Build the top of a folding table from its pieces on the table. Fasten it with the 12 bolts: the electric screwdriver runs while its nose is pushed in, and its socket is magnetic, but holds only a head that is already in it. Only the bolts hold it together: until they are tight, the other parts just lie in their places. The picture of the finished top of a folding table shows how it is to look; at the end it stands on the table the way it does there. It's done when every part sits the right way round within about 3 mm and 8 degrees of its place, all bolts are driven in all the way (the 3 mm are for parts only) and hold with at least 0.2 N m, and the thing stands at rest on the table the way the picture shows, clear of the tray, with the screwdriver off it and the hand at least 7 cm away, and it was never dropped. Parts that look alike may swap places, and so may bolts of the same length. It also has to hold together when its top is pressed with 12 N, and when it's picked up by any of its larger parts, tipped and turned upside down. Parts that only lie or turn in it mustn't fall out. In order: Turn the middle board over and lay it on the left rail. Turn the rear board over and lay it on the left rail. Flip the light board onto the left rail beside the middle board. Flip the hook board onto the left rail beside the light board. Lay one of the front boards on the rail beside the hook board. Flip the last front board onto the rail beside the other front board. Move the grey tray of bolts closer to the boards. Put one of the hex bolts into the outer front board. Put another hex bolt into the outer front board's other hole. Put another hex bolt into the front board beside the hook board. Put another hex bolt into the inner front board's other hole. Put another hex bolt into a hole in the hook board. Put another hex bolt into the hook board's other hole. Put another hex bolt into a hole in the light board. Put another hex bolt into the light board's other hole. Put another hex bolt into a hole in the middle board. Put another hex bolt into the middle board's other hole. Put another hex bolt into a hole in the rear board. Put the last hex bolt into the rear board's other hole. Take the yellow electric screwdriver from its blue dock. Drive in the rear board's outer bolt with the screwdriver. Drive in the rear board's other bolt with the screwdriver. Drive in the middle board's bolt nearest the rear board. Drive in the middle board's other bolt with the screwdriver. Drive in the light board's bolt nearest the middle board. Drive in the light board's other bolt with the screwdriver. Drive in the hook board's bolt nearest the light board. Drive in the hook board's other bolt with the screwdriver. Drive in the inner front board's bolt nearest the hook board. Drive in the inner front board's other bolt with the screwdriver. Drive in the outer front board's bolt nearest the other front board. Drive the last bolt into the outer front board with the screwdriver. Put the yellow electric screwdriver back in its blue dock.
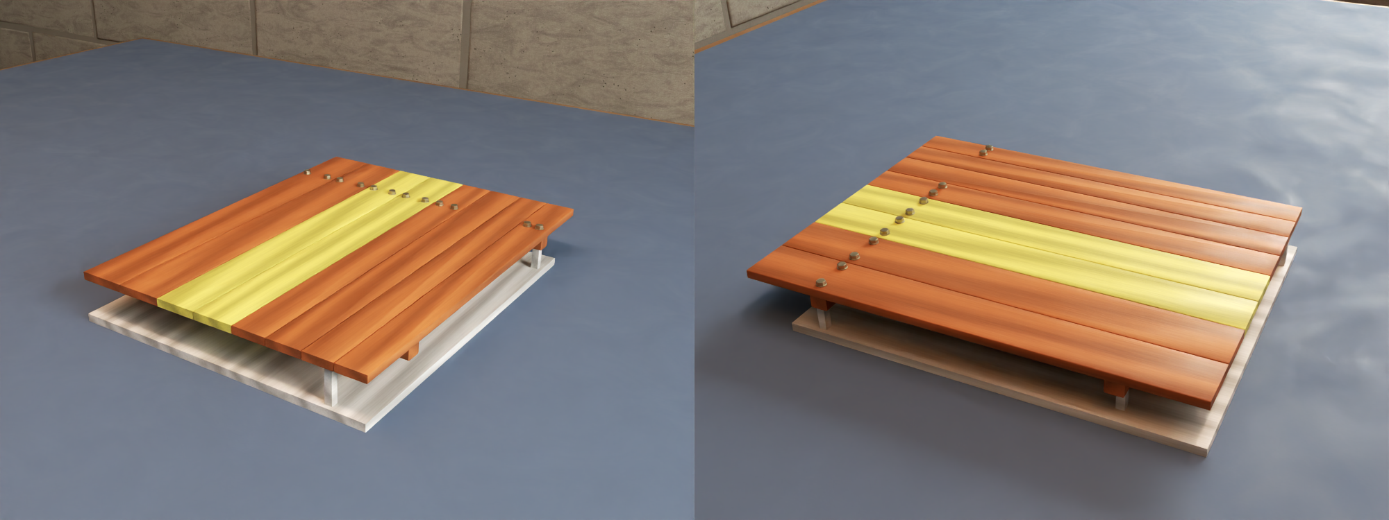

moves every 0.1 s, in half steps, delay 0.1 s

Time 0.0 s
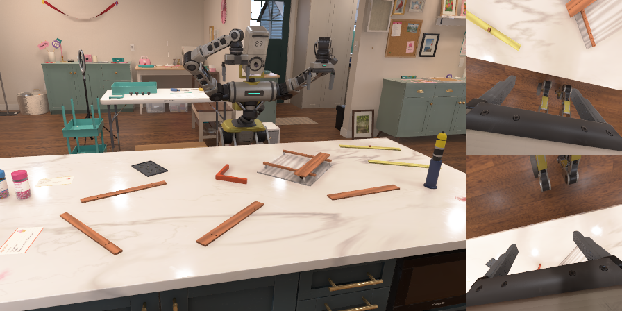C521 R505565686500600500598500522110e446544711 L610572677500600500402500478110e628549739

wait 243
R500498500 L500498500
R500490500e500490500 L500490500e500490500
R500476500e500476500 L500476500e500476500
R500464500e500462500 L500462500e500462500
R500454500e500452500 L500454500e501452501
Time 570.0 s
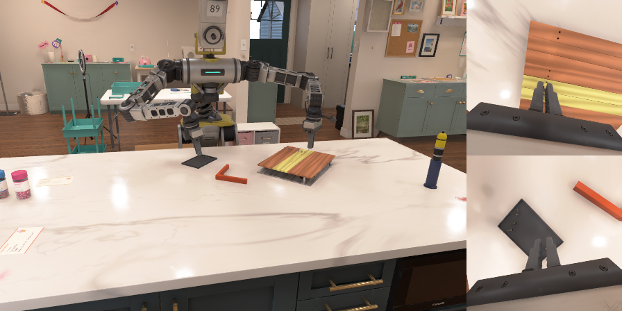C521 R462635601516598510544502410010e387591620 L592631618499600500445500417006e599565689

R449532482483504526500
R474530491491502514500
R492524500
R500514500
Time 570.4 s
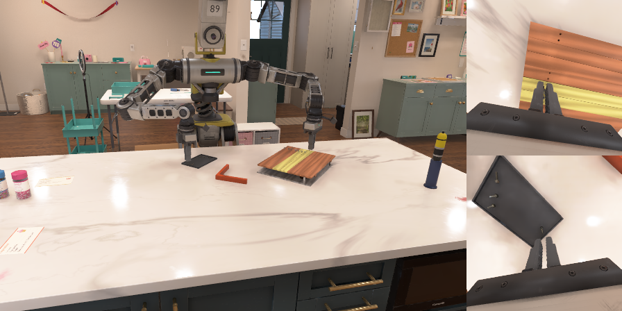C521 R452641597500600500542500409010e384589621 L593632618500600500445500416006e599565689

hold
hold
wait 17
R501502501500500500505 L500502500
R508504503 L497504497
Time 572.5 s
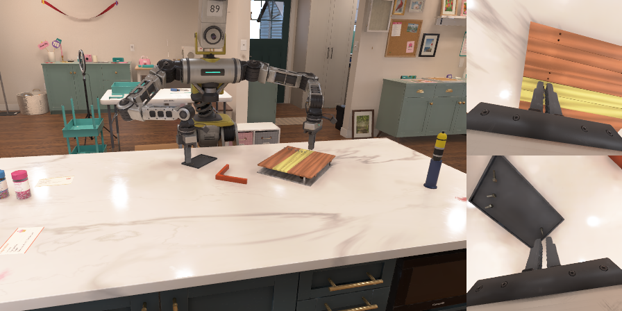C521 R452642597500600500542500409010e384590621 L592632618500600500445500416006e599565689

R518506508500504500500 L496506493
R526506511500506500497 L496506493
R528508513500506500500 L497506494
R521508511500504500500 L499506496
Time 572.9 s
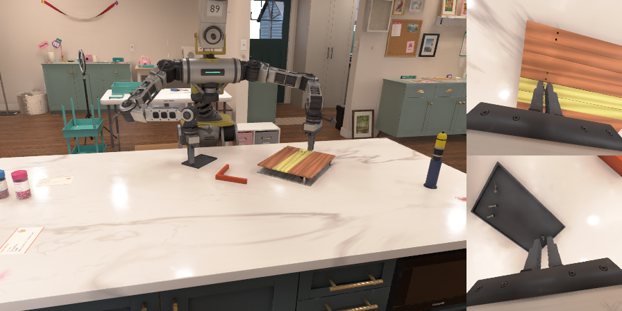C521 R457644599500600500539500408012e388592620 L592633616500600500445500416006e599566687

R511508506
R505510503 L499504499
R501512501 L500504500
R500512500 L500506500
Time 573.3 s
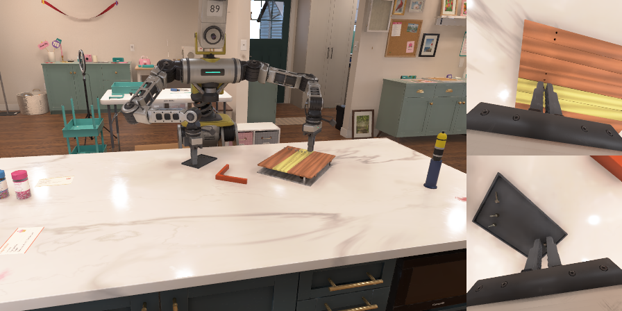C521 R459646600500600500538500408012e389593620 L592634616500600500445500416006e598567687

R500508500 L501506501
L500506500
L501506499
R500502500500502500500 L501506499
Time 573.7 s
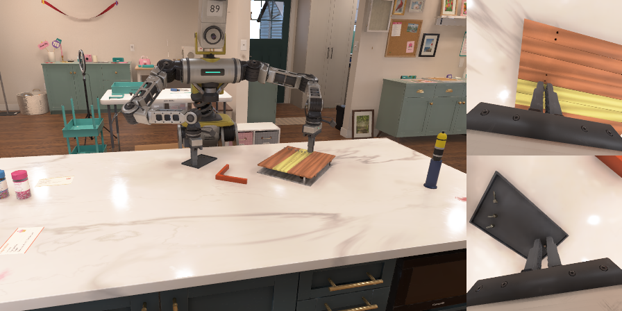C521 R459647600500600500538500408012e389593621 L592635616500600500445500416006e598567687

hold
R500502500500500500500
R500502500500500500497
hold
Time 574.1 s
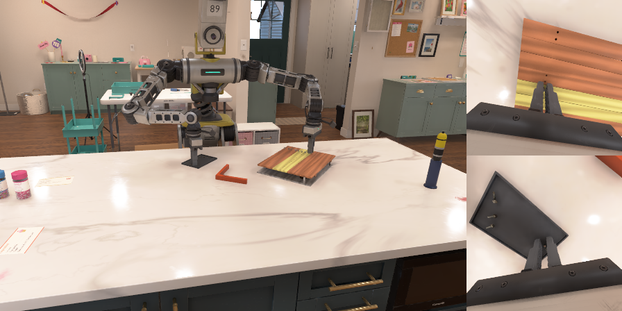C521 R459647600500600500538500407011e390593621 L592636616499600500445500416006e598567687

hold
R500502500500500500493
hold
hold
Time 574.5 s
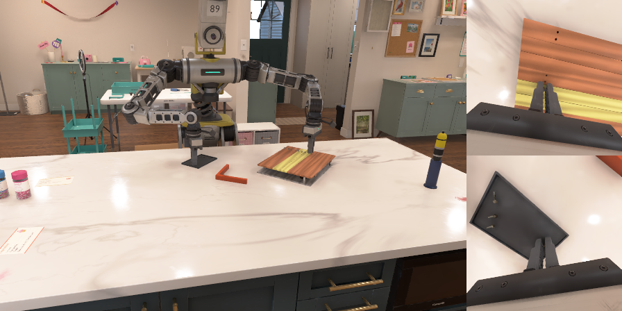C521 R459647600500600500537500407006e390593621 L592636616499600500445500416006e598567687

R500498500
R499494499
R499494499
R501496499
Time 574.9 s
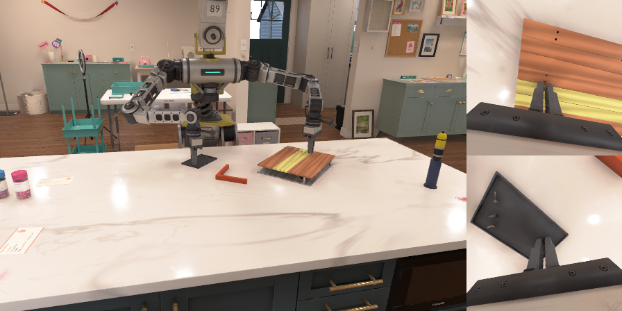C521 R459646600500600500537500407006e389593621 L592636616499600500445500416006e598567687

R518500508
R534500517
R530500516
hold
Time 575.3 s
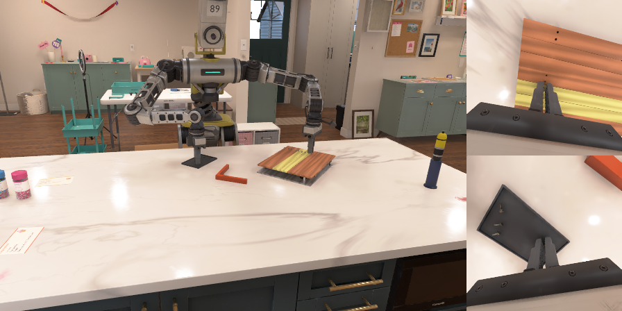C521 R463646603500600500537500407006e392594620 L592636616499600500445500416006e598567687

R501504501
R500508500500500500514
R500506500500500500503
hold
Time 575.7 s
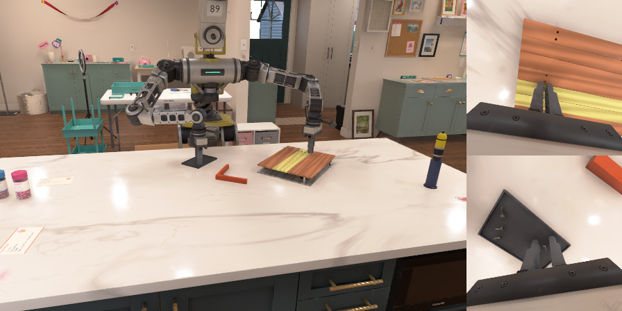C521 R464647603500600500537500407020e394595620 L592636616499600500445500416006e598567687

hold
hold
R492500497
R483498493
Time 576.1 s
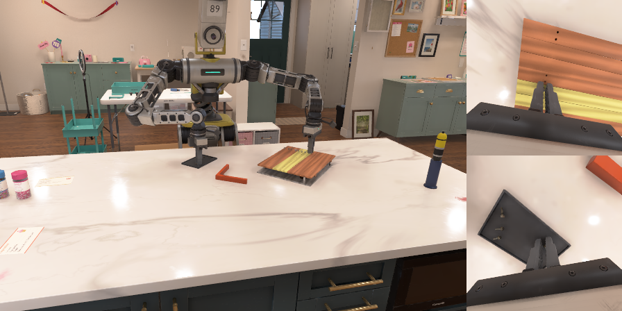C521 R464647603500600500537500407008e394595620 L592636616499600500445500416006e598567687

R479498492
R479500492
R485502492
hold
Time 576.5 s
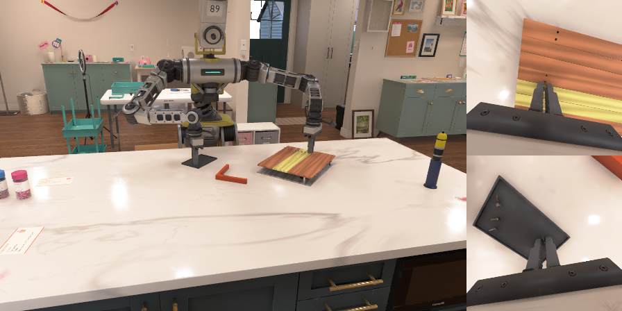C521 R459646601500600500537500407008e390594620 L592636616499600500445500416006e598567687

R499502499
R500502500500500500503
R500502500500500500503
R500502500500500500491
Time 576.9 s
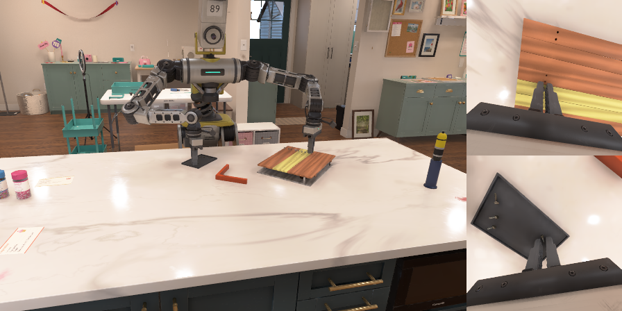C521 R459647601500600500537500407012e390593621 L592636616499600500445500416006e598567687

hold
hold
hold
hold
hold
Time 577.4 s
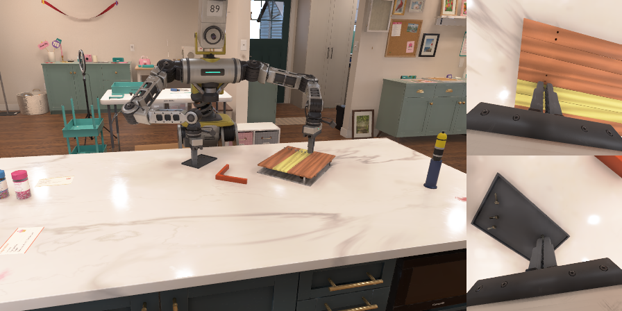C521 R459647601500600500537500407002e390593621 L592636616499600500445500416006e598567687

hold
hold
hold
hold
hold
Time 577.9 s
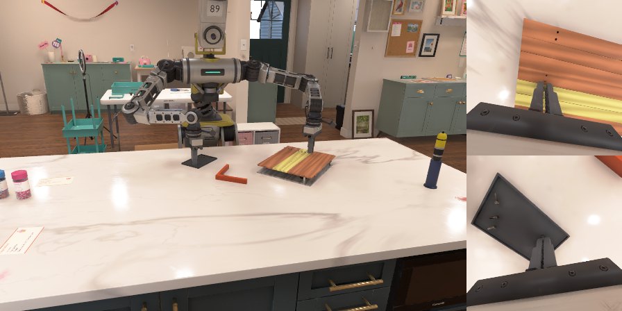C521 R459647601500600500537500407002e390593621 L592636616499600500445500416006e598567687

hold
hold
hold
hold
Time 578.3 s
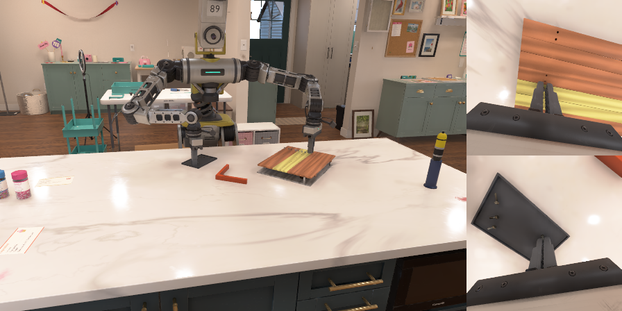C521 R459647601500600500537500407002e390593621 L592636616499600500445500416006e598567687

hold
hold
hold
hold
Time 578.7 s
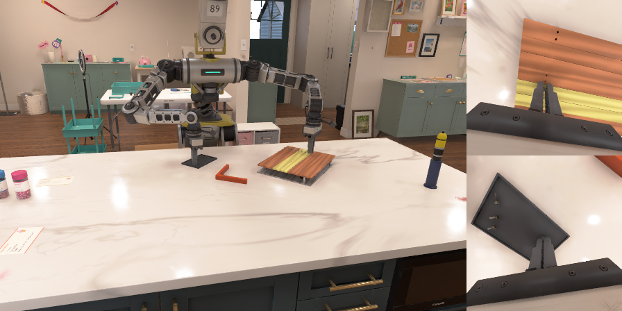C521 R459647601500600500537500407002e390593621 L592636616499600500445500416006e598567687

hold
hold
hold
hold
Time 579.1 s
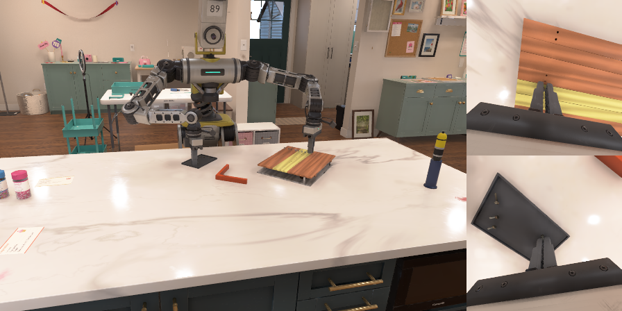C521 R459647601500600500537500407002e390593621 L592636616499600500445500416006e598567687

hold
hold
hold
hold
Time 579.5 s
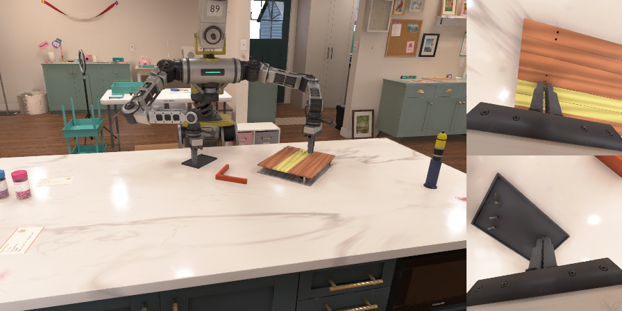C521 R459647601500600500537500407002e390593621 L592636616499600500445500416006e598567687

hold
hold
hold
hold
hold
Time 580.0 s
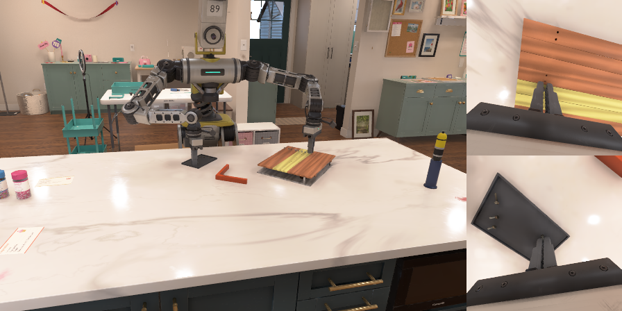C521 R459647601500600500537500407002e390593621 L592636616499600500445500416006e598567687

hold
hold
hold
hold
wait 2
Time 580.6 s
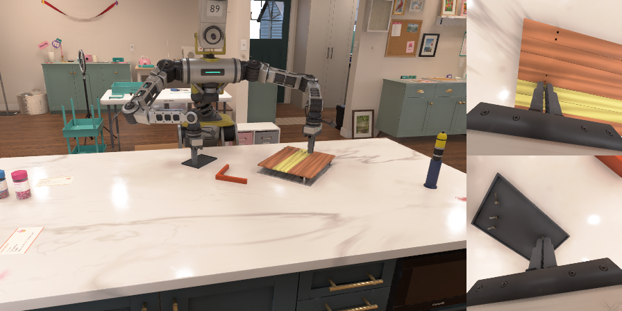C521 R459647601500600500537500407002e390593621 L592636616499600500445500416006e598567687

hold
R500494500
R501482501 L500502500
R503462500
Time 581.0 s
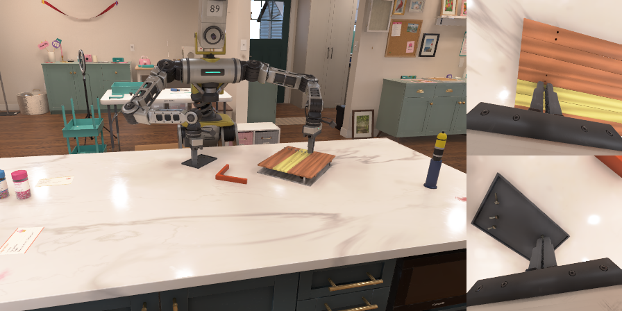C521 R459646601500600500537500407002e389593620 L592636616499600500445500416006e598567687

R503444500 L500504500500500500514
R504436502501498499500 L500504500500500500509
R510436505504498496500
R533450513512498486500
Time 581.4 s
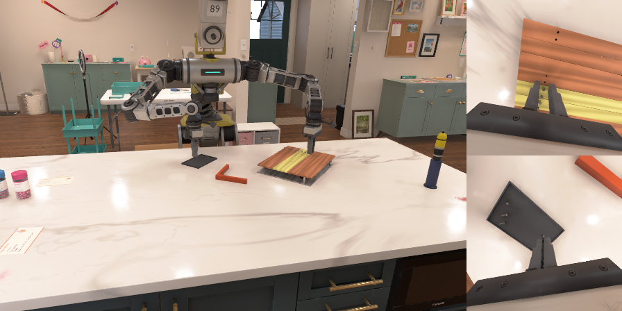C521 R460634601501600500538500408002e390589617 L592636616500600500445500416015e598567687

R563468519520496471500
R588484526526492460500e528526507
R602492532531490454500 L500498500
R609496534531492448500 L500492500
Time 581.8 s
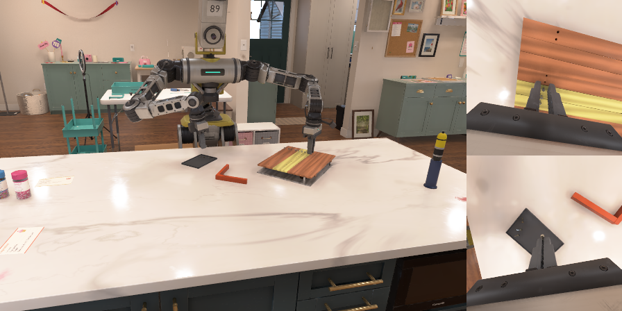C521 R472627605519597513542504409002e394591617 L592636616500600500445500416015e598567687

R610494533531492445500 L497484500
R609492531531492445500 L487472501500502500500
R607492533531492445500 L476464503500506500500
R606492534528494445500 L450460507500510500500
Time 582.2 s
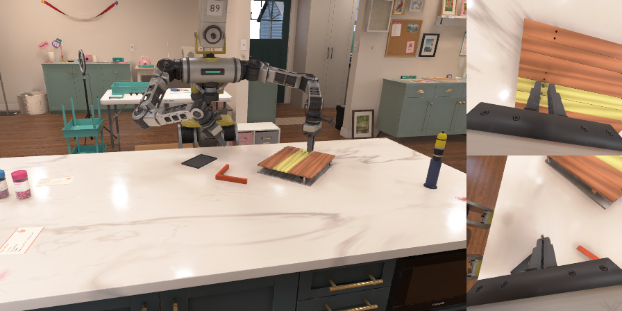C521 R495626612552577537550508414002e403600621 L591633616500600500445500417015e598566687

R607492536528496445500 L426462510500514500500
R606492534527496446500e577550547 L412464509500518500500
R602490532526498448500 L406466509500520500500
R590492532521500457500 L403468512500520500500
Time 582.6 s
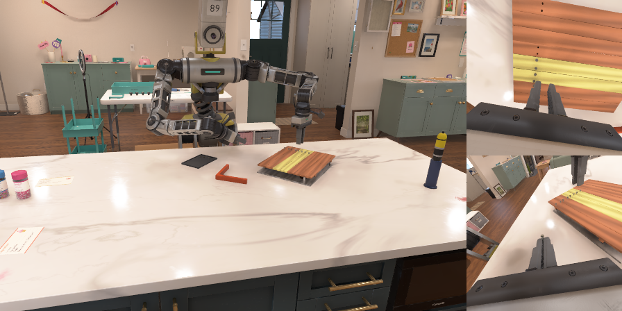C521 R518624619574541553556504417002e417610629 L576624618500600500436500423015e599565687

R573496531516500470500 L402470513500520500500
R551500524508500485500 L403472512501518501500
R532502517503500495500 L403472509501518501500
R515502508 L410476508500518500500
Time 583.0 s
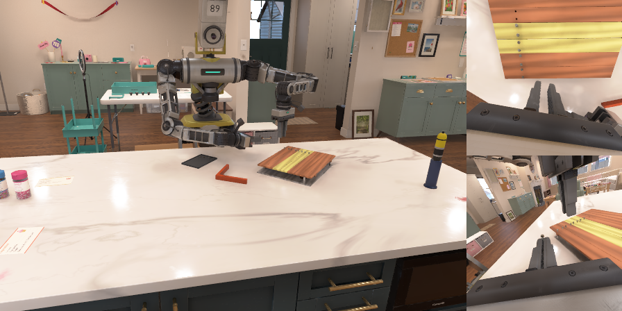C521 R534623625581516557557500418002e431614636 L555618621500600499426500433015e597566680

L424484509500516500500
L452496506501510501500
L473504503501506501500
L489506502
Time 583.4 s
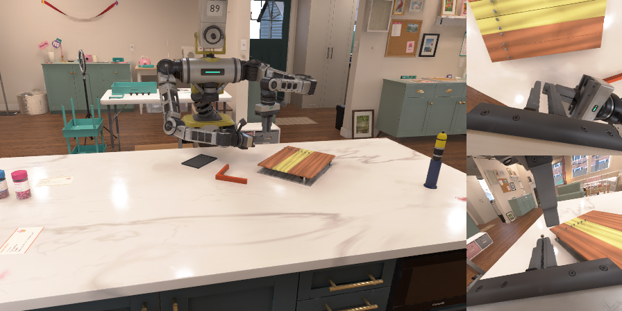C521 R536623626581515557557500418002e432614636 L540614622500600499419500442015e593567671

hold
hold
hold
hold
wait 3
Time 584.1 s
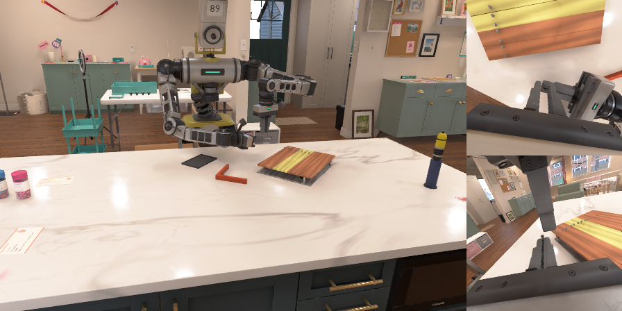C521 R536623626581515557557500418002e432614636 L538615623500600500418500442015e592568670

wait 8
L497506503
L494514508
L492520510
L494522508
L497518505
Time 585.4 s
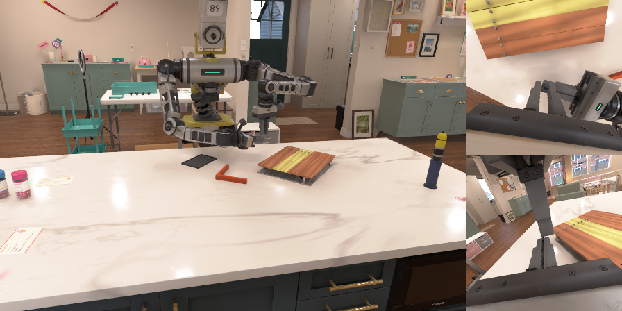C521 R536623626581515557557500418002e432614636 L537617624500600500418500442015e592569670

L500512503
L500506500
hold
L500502500500500500495
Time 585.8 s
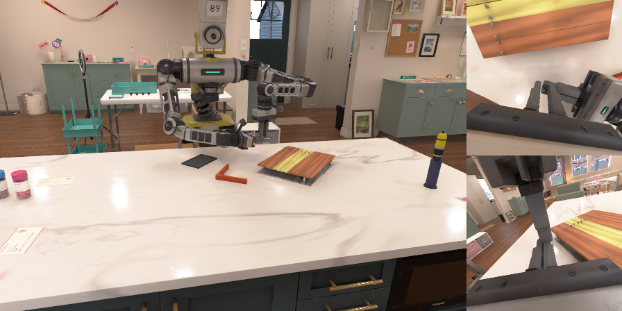C521 R536623626581515557557500418002e432614636 L537620624500600500418500442015e592570671

hold
hold
hold
L500502500500500500490
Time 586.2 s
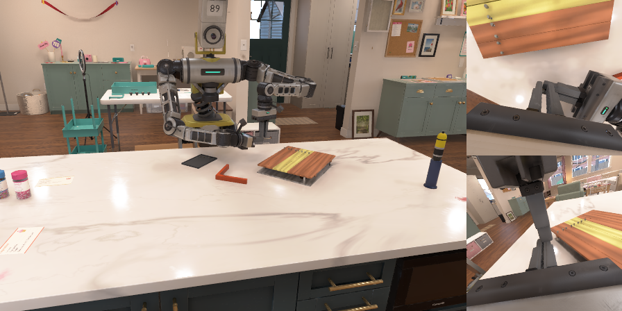C521 R536623626581515557557500418002e432614636 L537620624500600500418500442010e592570671

hold
hold
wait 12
R501498501500500500514
R501498501500500500508
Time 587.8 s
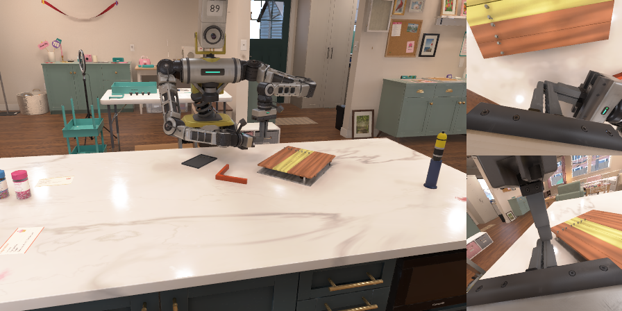C521 R536623626581515557557500418003e432614636 L537620625500600500418500442006e592570671

hold
hold
hold
R495498497 L500496500
R488498492 L501490499
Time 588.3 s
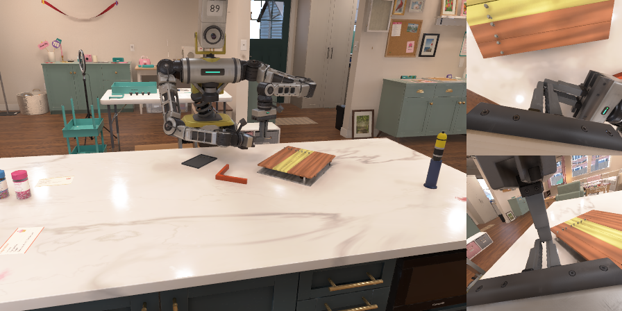C521 R536623626581515557557500418010e432614636 L537620625500600500418500442006e592570671

R474498491504502507500 L516486497500498500500
R460502501512504519500 L534486493500494500500
R449506519522508534500 L561496491500488500500
R444508537531512550500 L586510488500484500500
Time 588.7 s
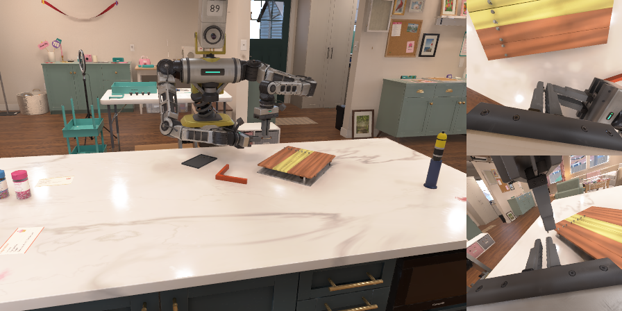C521 R530623626581520556555511417010e424615635 L542617624499600500420499440006e595568675

R440510553538518560500e427504509 L599522484500482500500
R440512562540524563500 L603526483500482497500
R439514563540528563500 L601526484500482497500
R439514563540530563500 L600524483499480499500
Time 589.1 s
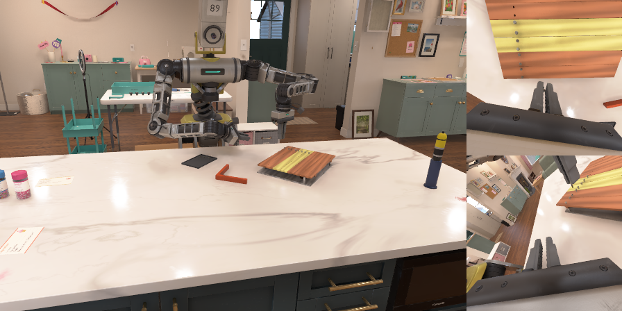C521 R519625636577537553533548419010e412615637 L560621621500600500428500431006e597566682

R442514555539534562500 L601522484500480500500
R448512541536538561500 L603522486500482500500
R455512524535542560500 L593524487499482499500
R461512511532546560500e493500501 L580528490499484499500
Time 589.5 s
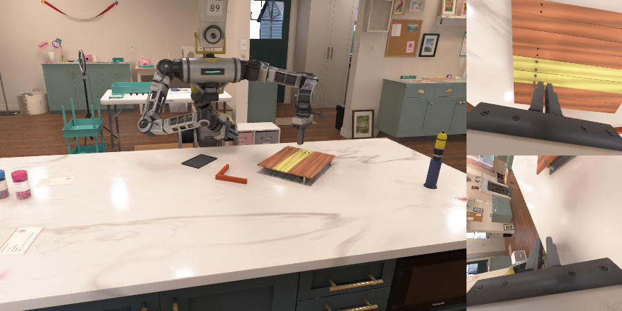C521 R506628647568556547485574434010e400614638 L582626617499600500438500421006e599566687

R464512502529550557500 L556526493499490499500
R466512501528552555500 L529520496
R465512499527554554500 L511512498499498499500
R463510498523558552500
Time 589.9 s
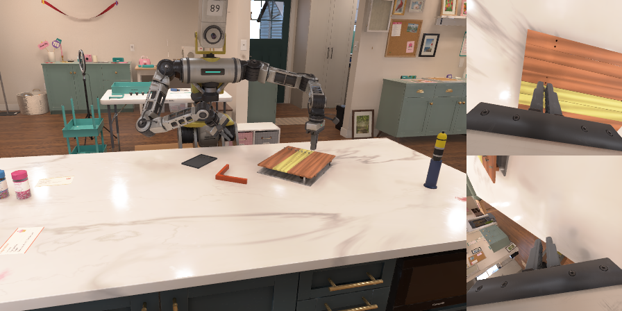C521 R498630649556573539435568466010e399614638 L595632615500600500445500417006e598567687

R463510498519560551500
R462510499517562549500
R466508493514564546500
R470508481510568544500e517500492
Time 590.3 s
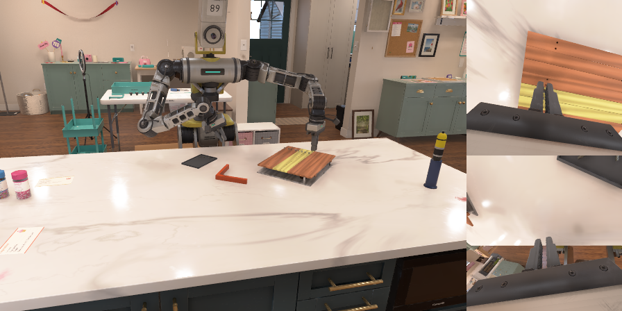C521 R490632649542586529409540510010e401615639 L595632615500600499445500416006e598567687

R475508466508570541500e513478461
R481508452505570539500e512460438
R485508441501570537500e515454436
R486508437497572535500e522466456
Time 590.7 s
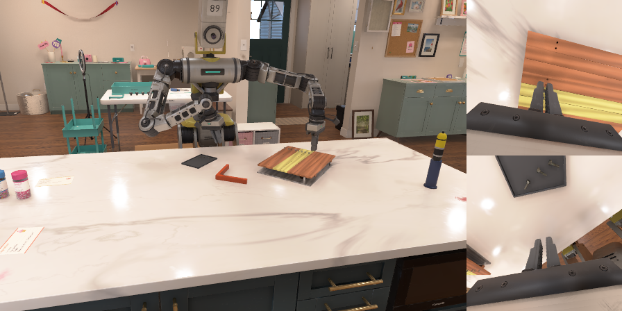C521 R484634642525595518419511558010e404611632 L595632615500600499445500416006e598567687

R486508437495572531500
R488510438493572528500
R489516448492560524500
R491526463491544516500
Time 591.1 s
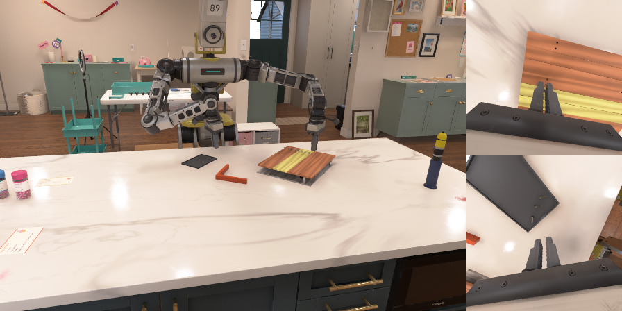C521 R481636628508600506459498591010e409607626 L595632615500600499445500416006e598567687

R493530477494526508500
R495526491497512503500
R497516497
hold
